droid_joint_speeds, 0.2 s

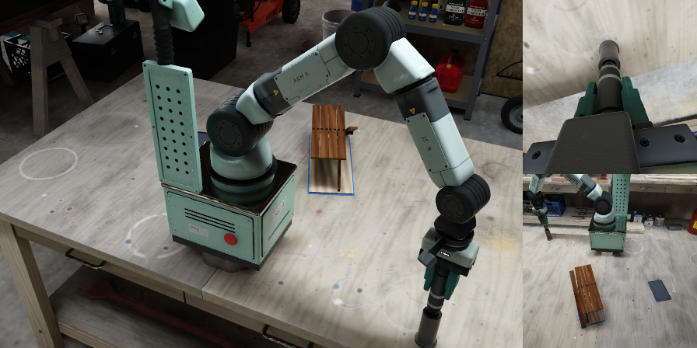R joints 90 42 -12 101 11 38 -99, -81 -518 168, -3 1 -100, -15 -99 0, 31. Camera -927 -554 1003, 72 37 -58, 45 -89 -1

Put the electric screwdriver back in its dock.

[0.01, 0.03, 0.01, 0.03, 0.01, -0.05, -0.01, 1.00]
